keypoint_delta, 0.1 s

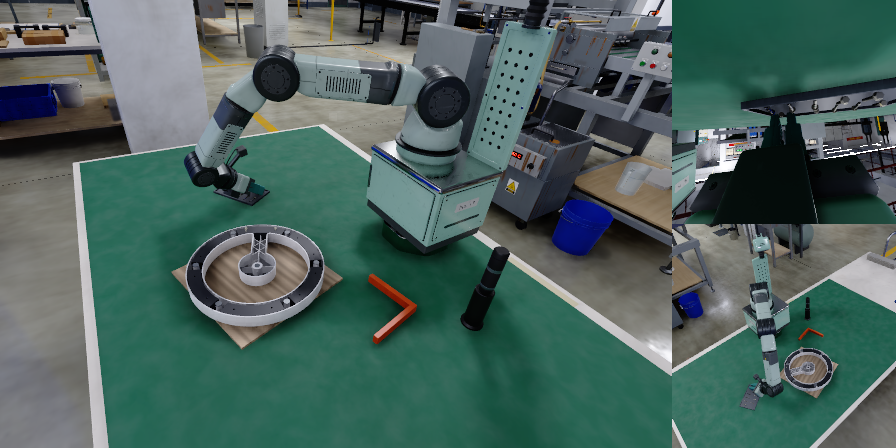R -207 593 993, 51 60 61, -80 8 59, 10. Camera 616, 4 58 81, 100 -6 0

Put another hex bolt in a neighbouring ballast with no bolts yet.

R504500498493504502493501502
